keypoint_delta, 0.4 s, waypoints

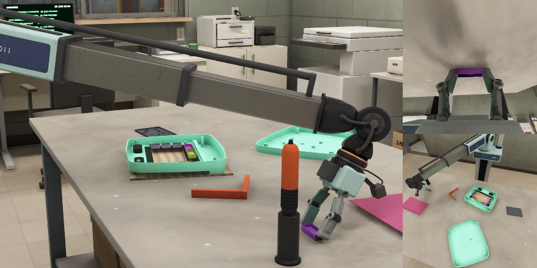R 222 452 1088, -47 87 -16, 32 0 -95, 56. Base. Camera 473, 0 23 97, 100 1 0

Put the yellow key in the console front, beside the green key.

R510508504485488486479488504
